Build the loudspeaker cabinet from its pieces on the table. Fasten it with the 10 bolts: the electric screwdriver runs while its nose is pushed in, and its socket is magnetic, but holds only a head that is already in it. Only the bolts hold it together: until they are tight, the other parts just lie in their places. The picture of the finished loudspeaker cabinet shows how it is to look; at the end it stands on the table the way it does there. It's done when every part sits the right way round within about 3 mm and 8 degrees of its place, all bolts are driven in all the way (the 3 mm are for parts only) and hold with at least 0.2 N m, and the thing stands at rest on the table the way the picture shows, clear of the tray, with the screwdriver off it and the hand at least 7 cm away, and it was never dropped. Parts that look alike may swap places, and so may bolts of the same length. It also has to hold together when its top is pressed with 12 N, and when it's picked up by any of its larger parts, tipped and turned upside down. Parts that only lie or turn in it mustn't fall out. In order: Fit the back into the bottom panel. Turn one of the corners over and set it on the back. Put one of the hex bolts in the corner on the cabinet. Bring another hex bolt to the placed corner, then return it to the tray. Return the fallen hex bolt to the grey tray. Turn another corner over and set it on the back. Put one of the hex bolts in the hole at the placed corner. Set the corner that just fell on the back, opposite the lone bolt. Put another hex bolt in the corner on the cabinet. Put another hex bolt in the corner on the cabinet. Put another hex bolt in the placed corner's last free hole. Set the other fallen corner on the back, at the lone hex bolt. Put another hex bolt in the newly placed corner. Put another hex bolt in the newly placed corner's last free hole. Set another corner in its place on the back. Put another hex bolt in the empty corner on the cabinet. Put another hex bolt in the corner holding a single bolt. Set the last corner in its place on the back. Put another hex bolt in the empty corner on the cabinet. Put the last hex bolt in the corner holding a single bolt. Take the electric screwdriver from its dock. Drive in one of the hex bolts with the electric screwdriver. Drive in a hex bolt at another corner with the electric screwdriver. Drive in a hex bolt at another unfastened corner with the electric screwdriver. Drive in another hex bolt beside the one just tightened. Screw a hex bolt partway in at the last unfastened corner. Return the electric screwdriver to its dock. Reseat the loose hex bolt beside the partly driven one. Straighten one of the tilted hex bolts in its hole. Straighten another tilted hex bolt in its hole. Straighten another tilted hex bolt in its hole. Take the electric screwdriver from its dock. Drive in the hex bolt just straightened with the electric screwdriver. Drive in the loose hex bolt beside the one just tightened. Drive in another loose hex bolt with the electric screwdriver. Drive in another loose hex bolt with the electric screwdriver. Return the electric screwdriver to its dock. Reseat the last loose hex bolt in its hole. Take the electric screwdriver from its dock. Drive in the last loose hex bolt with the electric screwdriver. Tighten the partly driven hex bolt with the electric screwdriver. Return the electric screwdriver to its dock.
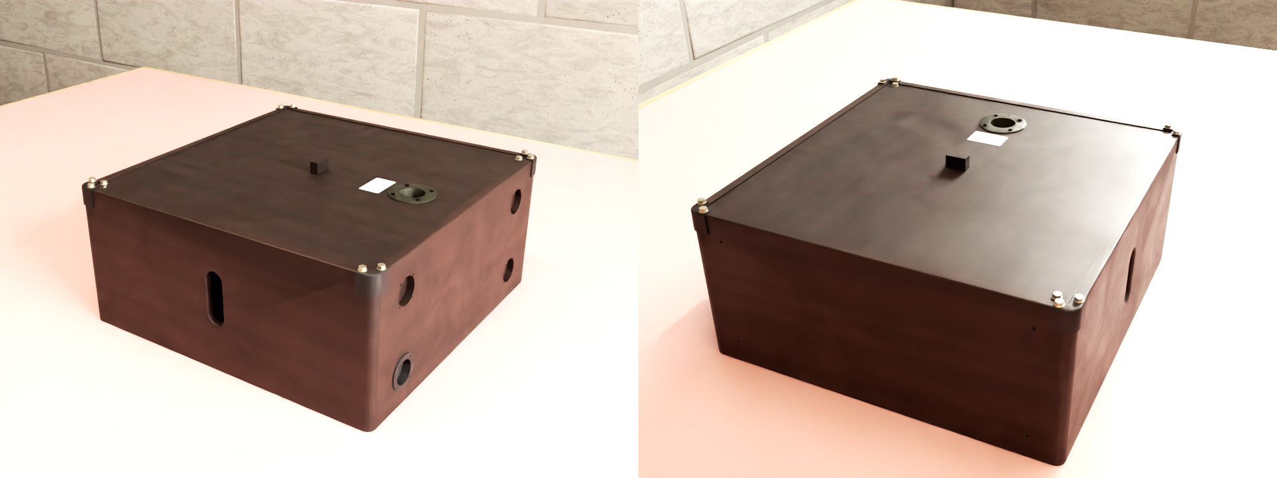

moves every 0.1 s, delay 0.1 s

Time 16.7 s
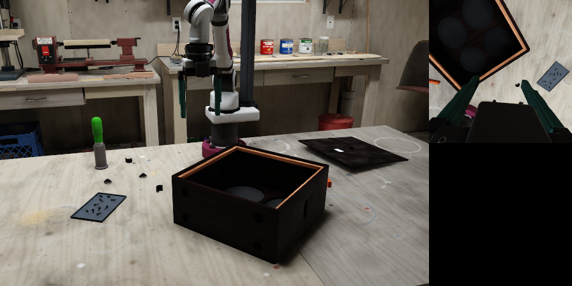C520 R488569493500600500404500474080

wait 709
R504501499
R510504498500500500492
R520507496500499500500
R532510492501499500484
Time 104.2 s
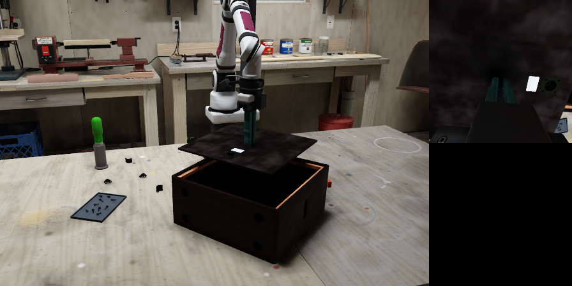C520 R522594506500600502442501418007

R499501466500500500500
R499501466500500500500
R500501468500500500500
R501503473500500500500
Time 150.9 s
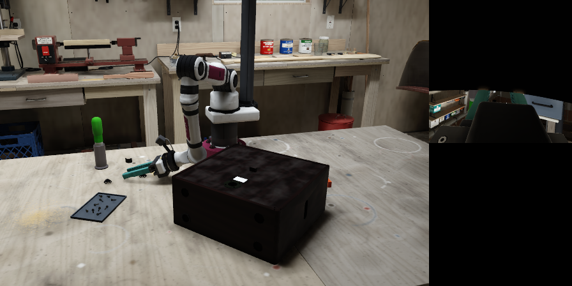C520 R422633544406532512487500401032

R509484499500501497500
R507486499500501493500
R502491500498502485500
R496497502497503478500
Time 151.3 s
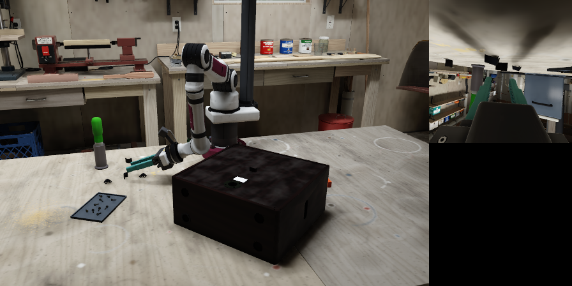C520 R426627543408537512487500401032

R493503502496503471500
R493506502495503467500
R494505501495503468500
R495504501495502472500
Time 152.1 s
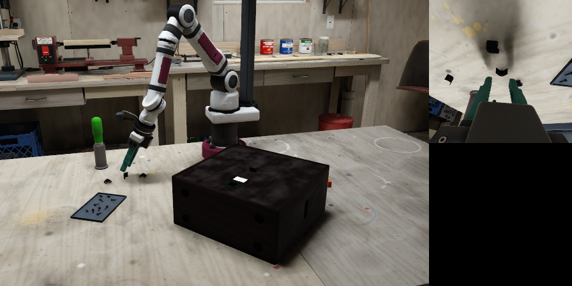C520 R422629544457590509480500402032

hold
hold
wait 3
R500501500
R499503500
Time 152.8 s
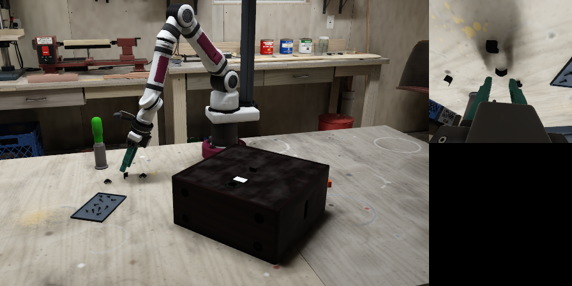C520 R421629544459591509480500402032

R499506500500499500500
R498509500
R498510500500499500500
R498507500
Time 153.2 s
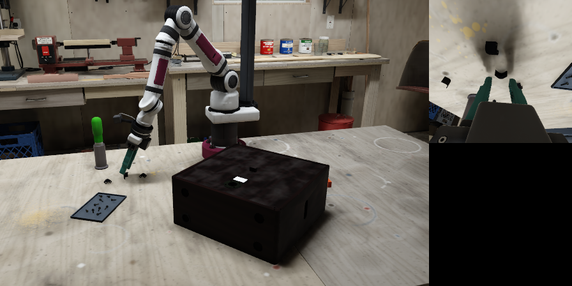C520 R421631544459591508481500402032

R499505501
R499504501
hold
hold
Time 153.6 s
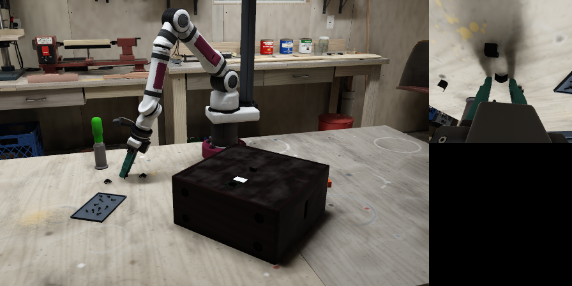C520 R420634544459591508482500402032

R500500500
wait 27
R499500500500500500468
hold
hold
hold
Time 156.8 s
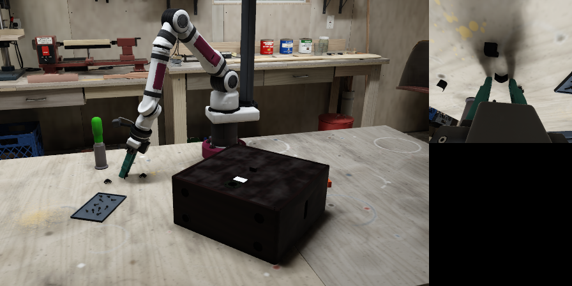C520 R420634544459591508482500402025

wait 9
R501500500500500500514
R501500500500500500509
R500500500
hold
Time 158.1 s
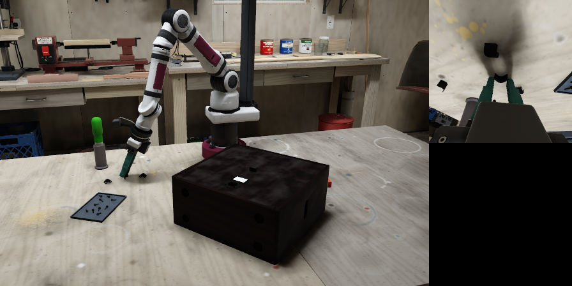C520 R420634544459591508482500402029

hold
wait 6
R500499500
R501497499
R502493499
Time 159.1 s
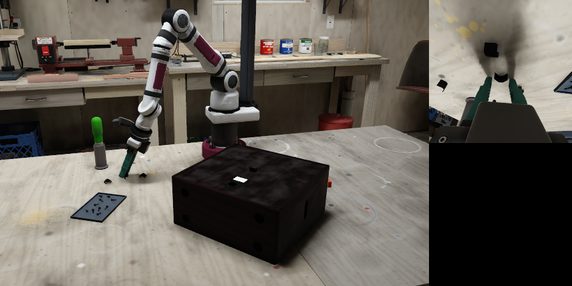C520 R420634544459591508482500402032

R502489500
R503488500
R503487500
R503490500
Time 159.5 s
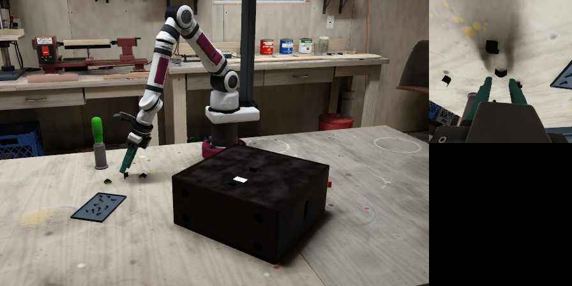C520 R421629544459591508482500402032

R501495500
R499501501
R498505501
R499505501
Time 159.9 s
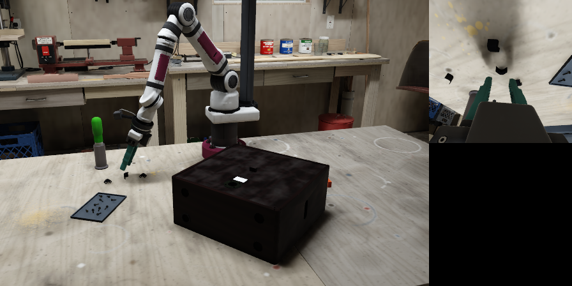C520 R422628544459591508482500402032

hold
R500501500
hold
hold
hold
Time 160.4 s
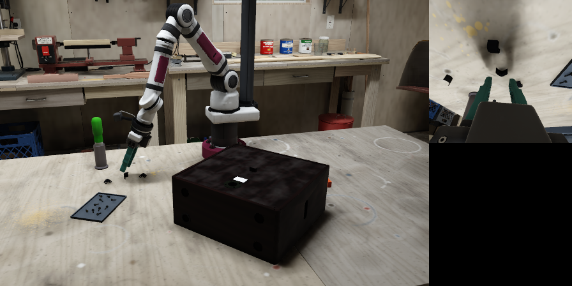C520 R421629544459591508482500402032

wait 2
R500502500
R499504500
R498507500
R498510500500499500500
R498510500
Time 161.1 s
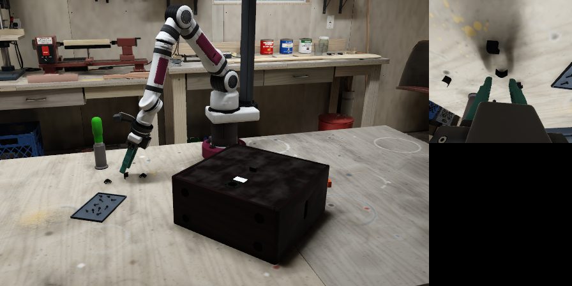C520 R421631544459591508482500402032

R499506500
R500504500
R500503500
hold
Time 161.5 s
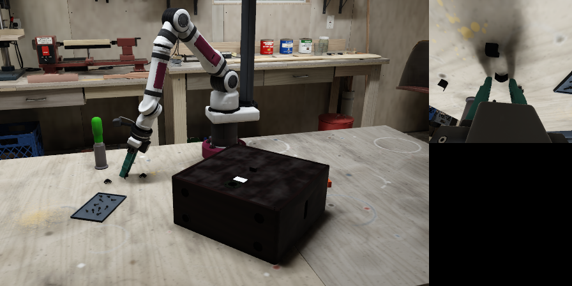C520 R420634544459591508482500402032

hold
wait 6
R500500499
R499500499
hold
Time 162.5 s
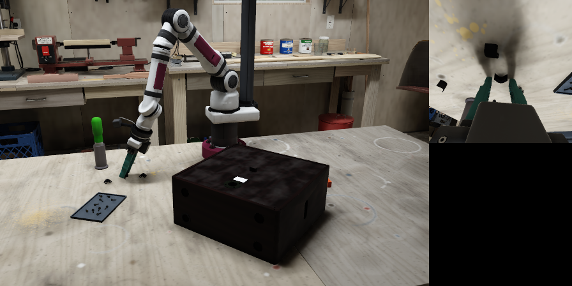C520 R420634544459591508482500402032

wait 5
R501499500
hold
hold
hold
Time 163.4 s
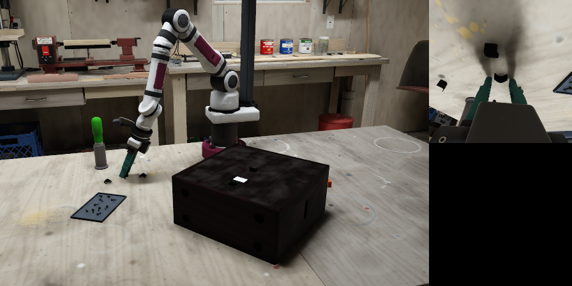C520 R420634544459591508482500402032

hold
hold
R500500500500500500468
hold
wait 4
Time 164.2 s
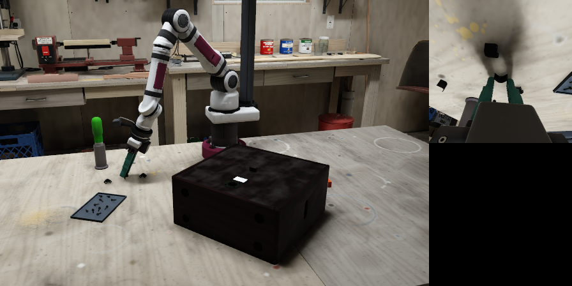C520 R420634544459591508482500402023

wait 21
R500499500
R499496500
R499490500
R500485500
R502478498499501500500
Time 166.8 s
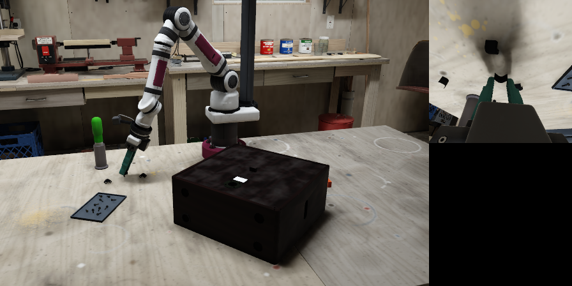C520 R420631544459591508482500402023

R503471494498502500500
R504464490496504499500
R505458486494507499500
R509457478491510498500
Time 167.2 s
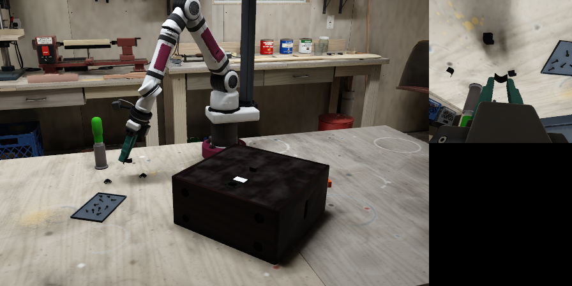C520 R422617541459591505478495403023

R516461471488513497500
R522468465485517495500
R527474460483520493500
R530479458483521491500
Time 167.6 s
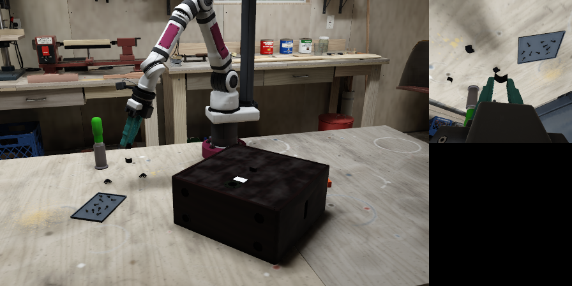C520 R429601528463593496457479412023

R533482457483522490500
R536485458484523488500
R540487459485524486500
R544489461487523486500
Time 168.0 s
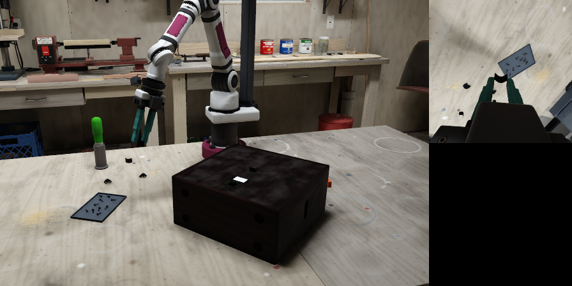C520 R444593510474595485427470438023

R546492462489523485500
R547494464491523484500
R549494467492523483500
R552495471494524482500
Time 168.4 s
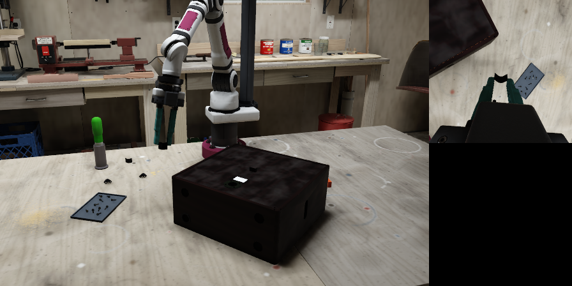C520 R464590494487597478406481472023

R554497475497524482500
R555499477499523483500
R557499478500523483500
R558500481502523483500
